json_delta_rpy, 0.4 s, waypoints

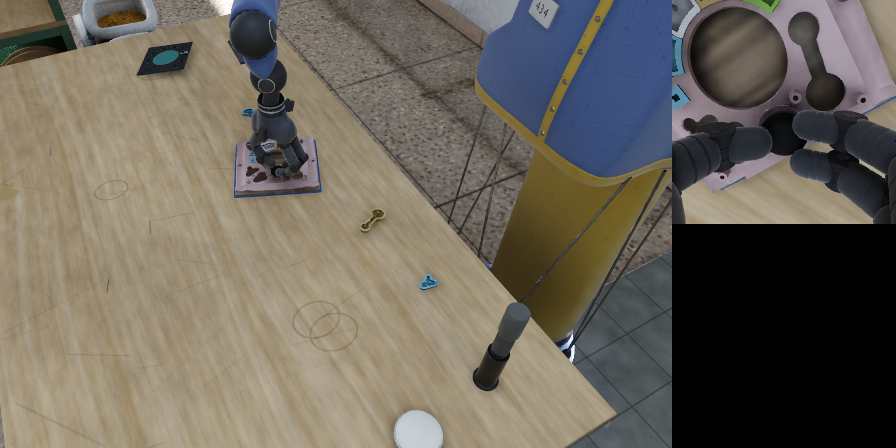R 560 -355 811, -1 -1 -100, -56 83 0, 13, tips 0 -20 159, 15 15 160, -15 16 160. Base. Camera 877 565 1696, -31 -59 -75, -89 45 1

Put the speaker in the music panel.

{"arm": {"position": {"x": 1.6, "y": -0.7, "z": -4.5}, "rotation": {"roll": 0.3, "pitch": -0.1, "yaw": 0.0}, "grip": 0.00, "thumb": {"thumb_x": 0.0, "thumb_y": 3.9, "thumb_z": -2.3}, "index": {"index_x": 0.0, "index_y": -2.0, "index_z": -1.4}, "middle": {"middle_x": 0.0, "middle_y": -2.1, "middle_z": -1.4}}, "base": {"forward": 0.0, "left": 0.1, "turn_left": 0.0}}
